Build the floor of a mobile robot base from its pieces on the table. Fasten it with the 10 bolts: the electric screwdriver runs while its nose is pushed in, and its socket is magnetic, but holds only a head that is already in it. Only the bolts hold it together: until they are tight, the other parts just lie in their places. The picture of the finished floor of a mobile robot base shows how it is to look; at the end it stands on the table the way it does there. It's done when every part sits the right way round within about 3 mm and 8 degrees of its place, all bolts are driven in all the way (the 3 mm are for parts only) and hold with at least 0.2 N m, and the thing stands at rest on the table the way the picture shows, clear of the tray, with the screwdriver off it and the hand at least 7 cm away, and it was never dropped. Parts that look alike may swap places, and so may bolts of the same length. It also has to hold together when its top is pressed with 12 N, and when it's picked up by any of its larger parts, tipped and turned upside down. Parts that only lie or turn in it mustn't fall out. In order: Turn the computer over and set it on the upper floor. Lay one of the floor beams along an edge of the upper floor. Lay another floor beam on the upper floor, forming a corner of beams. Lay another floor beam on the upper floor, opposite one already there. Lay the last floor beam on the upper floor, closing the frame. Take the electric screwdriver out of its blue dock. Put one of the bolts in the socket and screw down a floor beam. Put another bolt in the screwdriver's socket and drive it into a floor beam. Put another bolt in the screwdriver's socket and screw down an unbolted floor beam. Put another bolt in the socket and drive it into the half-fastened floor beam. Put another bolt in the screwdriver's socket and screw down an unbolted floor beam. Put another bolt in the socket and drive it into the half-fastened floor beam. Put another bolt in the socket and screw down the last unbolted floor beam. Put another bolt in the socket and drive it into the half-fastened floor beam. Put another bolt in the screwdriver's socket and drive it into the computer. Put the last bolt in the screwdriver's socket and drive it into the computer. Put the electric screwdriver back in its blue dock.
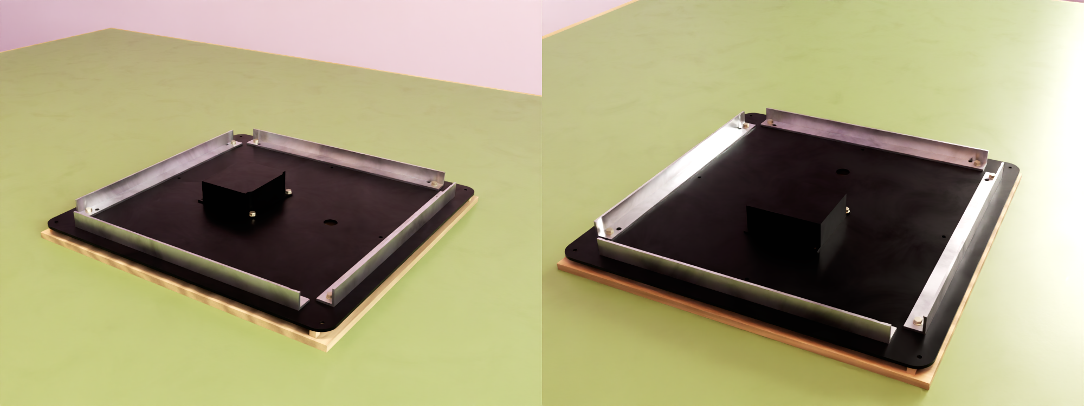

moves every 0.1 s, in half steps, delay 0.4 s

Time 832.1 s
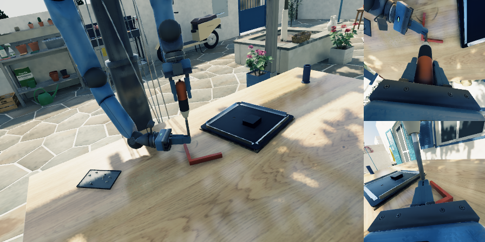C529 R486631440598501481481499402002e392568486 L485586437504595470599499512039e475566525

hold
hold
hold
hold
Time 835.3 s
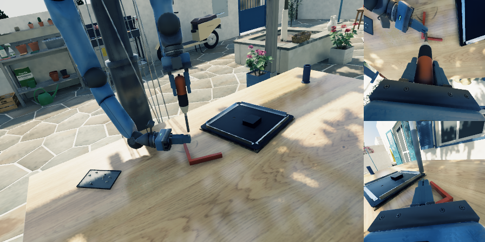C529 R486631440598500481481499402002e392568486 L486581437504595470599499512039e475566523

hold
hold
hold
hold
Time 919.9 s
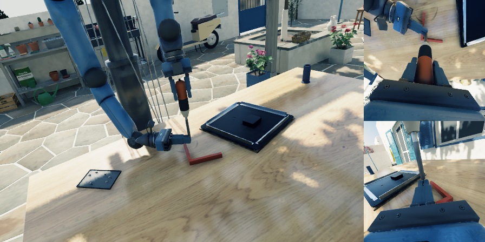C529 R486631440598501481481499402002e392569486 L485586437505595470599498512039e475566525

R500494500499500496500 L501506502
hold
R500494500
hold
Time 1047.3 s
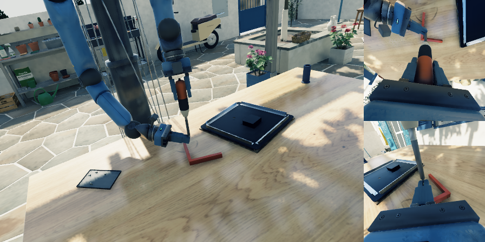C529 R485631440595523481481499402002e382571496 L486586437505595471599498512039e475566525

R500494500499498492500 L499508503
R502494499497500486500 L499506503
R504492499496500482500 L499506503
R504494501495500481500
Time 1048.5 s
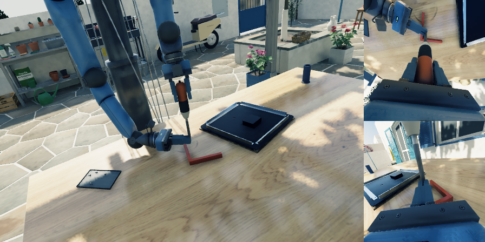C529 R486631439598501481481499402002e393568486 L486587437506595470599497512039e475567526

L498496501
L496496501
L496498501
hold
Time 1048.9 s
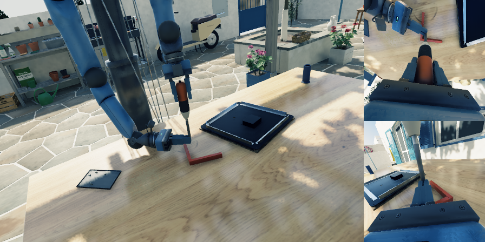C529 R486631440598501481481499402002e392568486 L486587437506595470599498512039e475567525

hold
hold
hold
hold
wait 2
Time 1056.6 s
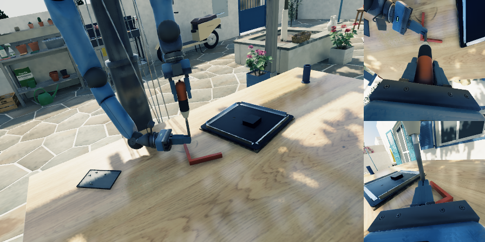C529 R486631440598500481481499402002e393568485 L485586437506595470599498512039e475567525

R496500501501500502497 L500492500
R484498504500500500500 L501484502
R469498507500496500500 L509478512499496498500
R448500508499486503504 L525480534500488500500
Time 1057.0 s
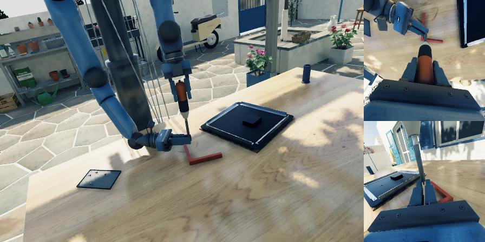C529 R486631440598500481481499402010e393568485 L485587437505595470599499512039e475567525

R431502504498474505500 L540490552500482500500
R424504502498462511500 L548498561500478500500
R422508501500454517500 L552500566500474500500
R413512500501452527500 L557504571500474500500
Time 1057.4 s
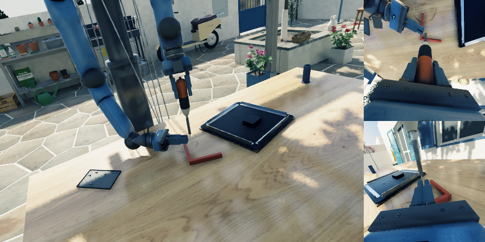C529 R479631440599501486486499401004e388569489 L488583440507595470599498516039e475567527

R403514497502450540500 L563506575502472499500
R399516496503456550500 L564506577502470499500
R396516495502462559500 L565504579500470500500
R394518494501472568500 L565504579500470500500
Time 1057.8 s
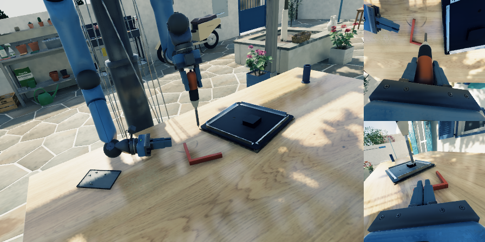C529 R461633441597514518518499402007e384569484 L500584455512595472594499534039e476569538

R392516490501480574500 L565504579501472497500
R395514487498490577500 L565506579501472497500
R398512484494500579497 L565508579500470500500
R402510482492508577500 L565506579500470500500
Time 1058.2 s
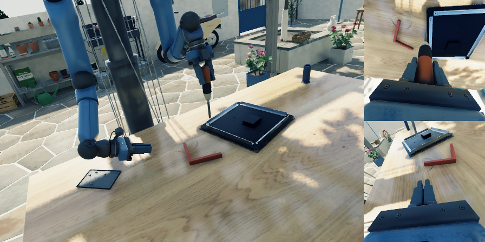C529 R438637439574552543541515410007e381569484 L514586472517595475584499554039e474571548

R407508483489512576500 L565506579502470499500
R411508483486518573507 L565506579502470499500
R417504483481524571507 L564508577502472499500
R417502483478528570500 L566508576502472499500
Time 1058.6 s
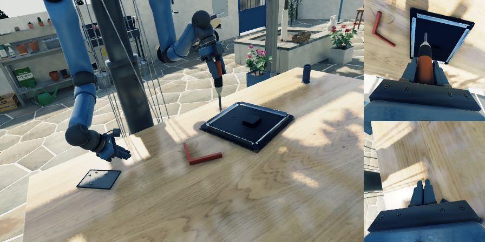C529 R415640436532585541527533410007e380570487 L528587489522595479570499571039e470571555

R420500484478530568497 L566506576499470498500
R429500485478528561500 L565506574499470498500
R438500488478526551500 L563508573502472499500
R457498492483518536500 L552514562502476499500
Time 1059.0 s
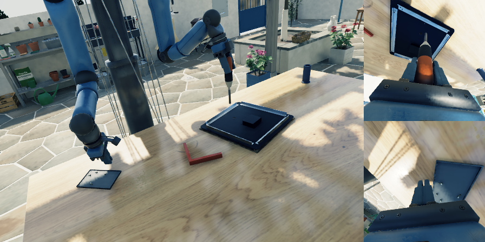C529 R395641432488595527492527404004e380570491 L543590507526595486553498585039e469571555

R473498497489510523500 L539522548502482499500
R487500498496506512500 L520524527502490499500
R496500499499502504500 L508522510500496500500
L501512502
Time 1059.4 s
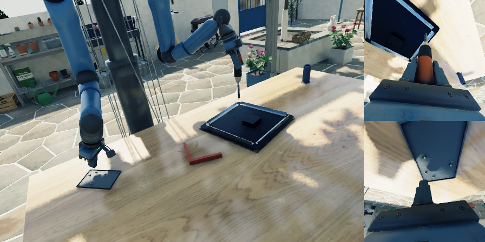C529 R382640429457588519467504406000e381570492 L556592522529595491534499594039e471571553

hold
hold
hold
hold
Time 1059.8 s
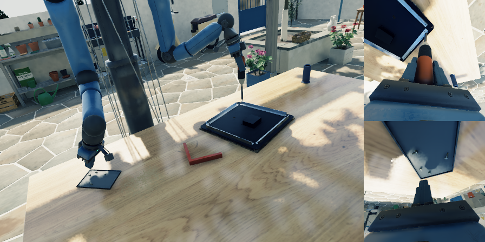C529 R380640429452586518465500406000e381570491 L559597526529595493529498596039e471571553

hold
hold
hold
hold
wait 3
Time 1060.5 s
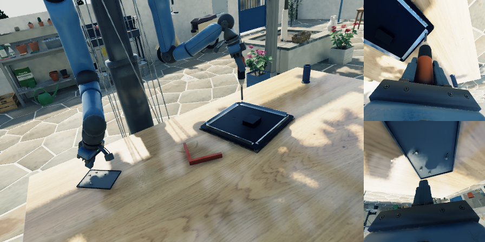C529 R380640429452586518465500406000e381570491 L559597526529595493529498596039e471571553

hold
hold
hold
hold
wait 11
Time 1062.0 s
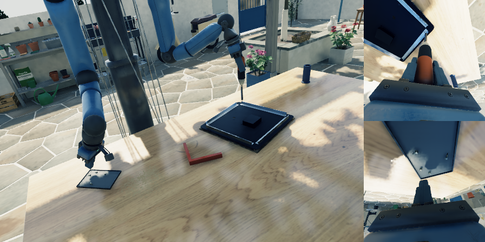C529 R380640429452586518465500406000e381570491 L559597526529595493529498596039e471571553

hold
hold
hold
hold
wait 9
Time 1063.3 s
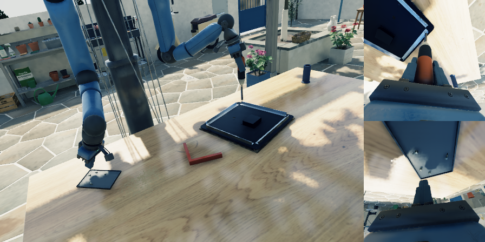C529 R380640429452586518465500406000e381570491 L559597526529595493529498596039e471571553

hold
hold
hold
hold
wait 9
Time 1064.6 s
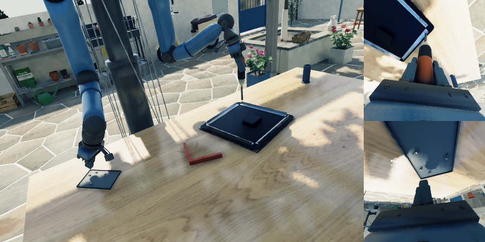C529 R380640429452586518465500406000e381570491 L559597526529595493529498596039e471571553

hold
hold
hold
hold
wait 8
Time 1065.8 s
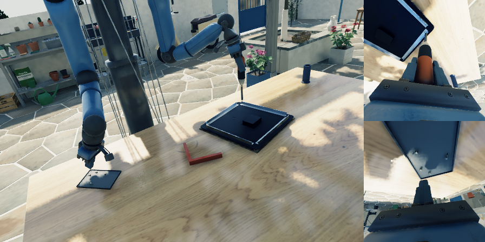C529 R380640429452586518465500406000e381570491 L559597526529595493529498596039e471571553

hold
hold
hold
hold
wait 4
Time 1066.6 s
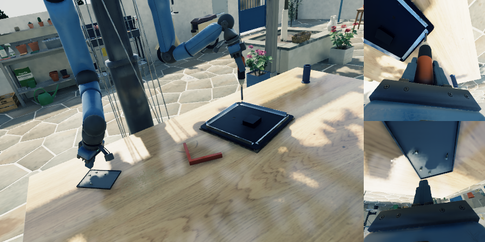C529 R380640429452586518465500406000e381570491 L559597526529595493529498596039e471571553

R500502500 L498498501
R504508501 L496502499
R511514500 L495506498
R511516500 L495510498
R509518501499502498500 L496510499
R504516501 L498508501
R500510500500500500500 L501504502
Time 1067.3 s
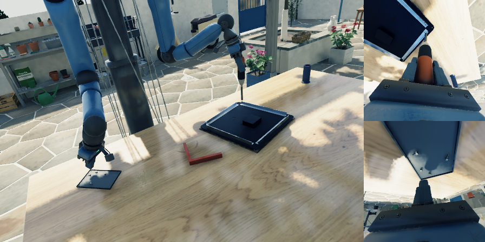C529 R381641429452586518465500406000e381570491 L559598526529595493529498596039e470571553

R504506499
R509502497 L498498501
R515500495
R517500494
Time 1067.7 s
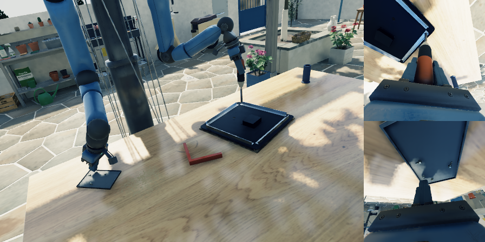C529 R382645429453586518464500407000e382570489 L558601526529595493529498596039e469571554

R514498493
R514498493
R515500495
R515500495
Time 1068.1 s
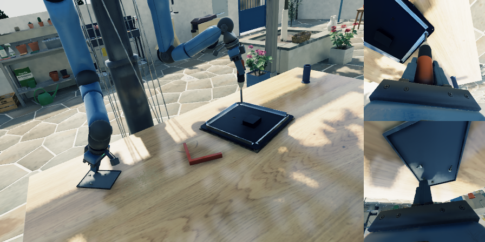C529 R385646428453586518464500407000e383570487 L558601526529595493529498596039e469571554

R512500493
R509496495
R502488499
R496482501497498492500
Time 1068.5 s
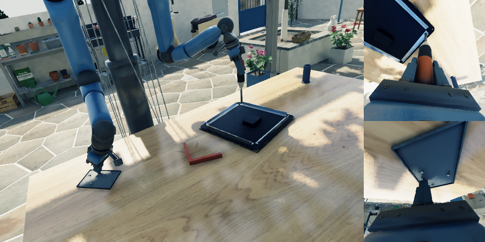C529 R388646427453586518464500407000e385569485 L558601526529595493529498596039e469571554

R494486500492492473500
R496492499488488455500
R497494499483486447500
R497494499482484449509
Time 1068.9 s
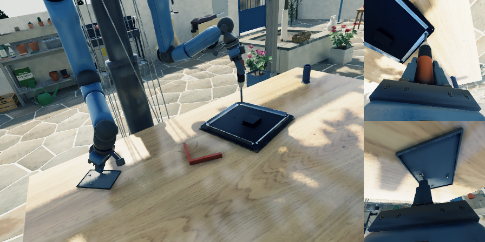C529 R390644426454587517465500406000e384569486 L558601526529595493529498596039e469571554

R499496498486488462500
R501498497492494477500
R501500497497498491500
hold
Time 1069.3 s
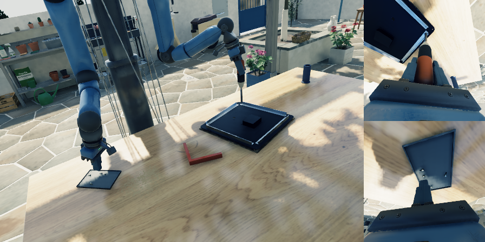C529 R389642426484599505474501403000e378571500 L558601526529595493529498596039e469571554

hold
hold
hold
hold
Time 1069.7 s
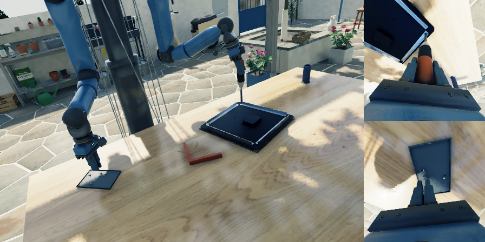C529 R389642425499600500478499402008e377571503 L558601526529595493529498596039e469571554

hold
hold
hold
hold
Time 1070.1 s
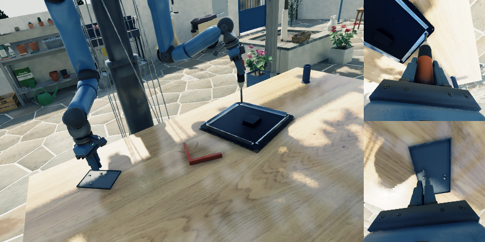C529 R389642425499600500478499402008e377571503 L558601526529595493529498596039e469571554

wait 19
R498500501
R496510501502494499500 L500498500
R494522500502488499500 L503500501
R494524500501488497500 L503500501
R496522499499492498500 L500500500
R497520499500496500500
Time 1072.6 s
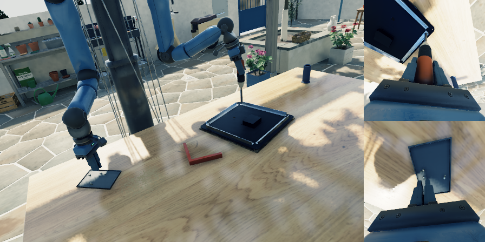C529 R389643425499600500480500402008e377571503 L558601526529595493529498596039e469571554

R498516501 L497498499
hold
R499506498500500500497
L500496500
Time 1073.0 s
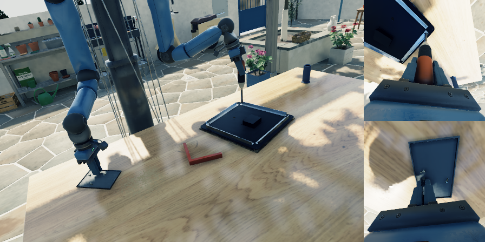C529 R388648425500600501487501401008e377571502 L558602526529595493529498596039e469571554

hold
hold
R498504501500500500497 L500498500
hold
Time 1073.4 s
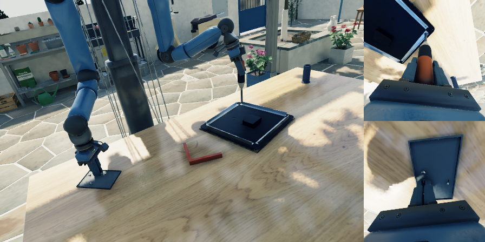C529 R388649426500600501487501401007e377571501 L558602526529595493529498596039e469571554

L498496501
R500504500500500500507 L496496499
L493498498
L495498498
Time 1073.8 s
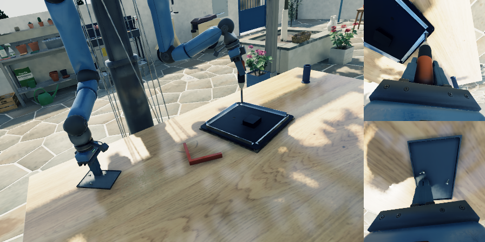C529 R388649425500600501487501401002e377571501 L559602526529595493529498596039e469571554

L499498496
L501498496
L503498497
L502498499
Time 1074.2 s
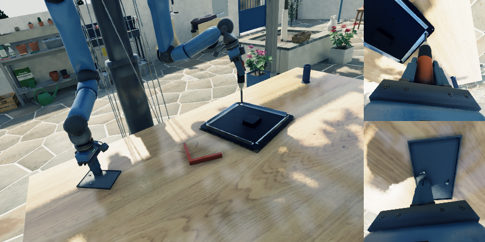C529 R388649425500600501487501401002e377571501 L558602526530595493529498596039e468571554

L501498502
L499500503
L496500501
hold
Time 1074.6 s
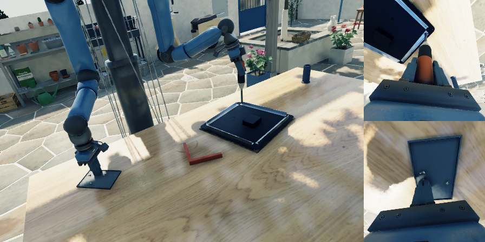C529 R388649425500600501487501401002e377571501 L559602526529595493529498596039e469571554

L497498497
hold
L499498498
hold
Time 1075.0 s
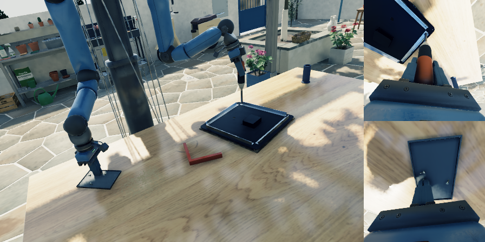C529 R388649425500600501487501401002e377571501 L558603526529595493529498596039e468571554

hold
hold
hold
hold
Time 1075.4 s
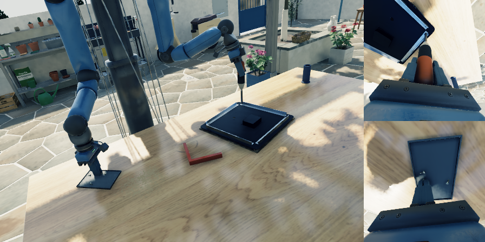C529 R388649425500600501487501401002e377571501 L558603526529595493529498596039e469571554

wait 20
R500500500
R500490500 L498500501
R507480502499498496500 L498504501
R527470505499492485500 L498506501
R554468508498484471500 L498508501
R585478512494476455500 L500508500
R606488517493472445500 L501508502
R611488519493474441500
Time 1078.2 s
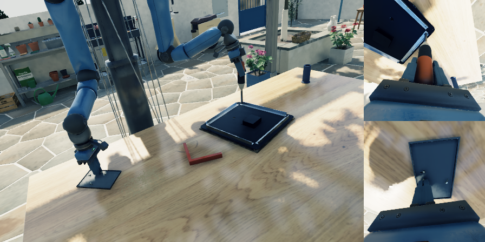C529 R390646425503600500488501401002e377571503 L558603526530595493529498596039e468571554

R609486520493478441500 L500508500
R605486519494484443500
R602486518495490446500
R604484516496494448500 L500508500
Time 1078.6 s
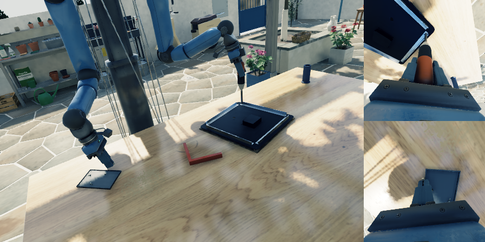C529 R409642429536593500507498400002e377571506 L558604526530595493529498596039e468571554

R603484514498500452500
R602484512501506455500 L498508501
R602482512502508459500 L498510501
R600482511504512464500
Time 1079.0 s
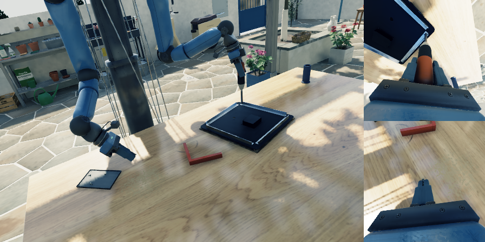C529 R432639433571571503515489402002e377571505 L558604526530595493529498596039e468571554

R598482511507518468500
R598486511509520471500
R594492513511522479500 L500510500
R584494510512520485500
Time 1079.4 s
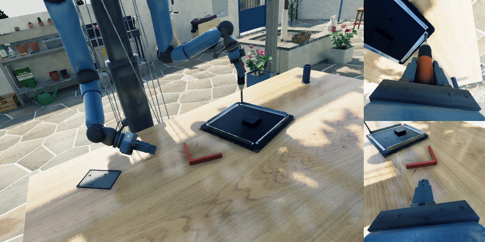C529 R455635436590544500507486401002e377571501 L558604526530595493529498596039e468571554

R567496510511518490500
R545496507508512493500
R527496505505506496500
hold
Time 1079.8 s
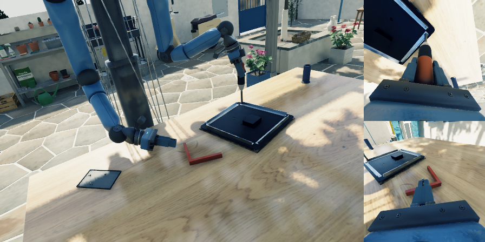C529 R476632438596527488490494401002e381571497 L558605526530595493529498596039e468571554

hold
hold
hold
hold
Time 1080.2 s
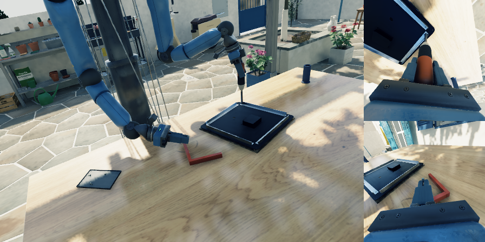C529 R484631440596523482482499402002e382571496 L558605526530595493529498596039e468571554

hold
hold
hold
hold
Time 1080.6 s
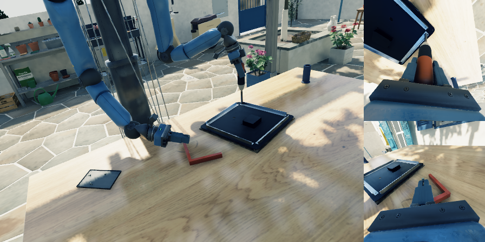C529 R485631440596523482482499402002e383571496 L558605526530595493529498596039e468571554

hold
hold
hold
hold
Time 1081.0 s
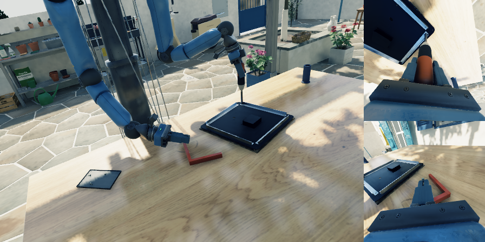C529 R485631440596523482482499402002e383571496 L558605526530595493529498596039e468571554

hold
hold
hold
hold
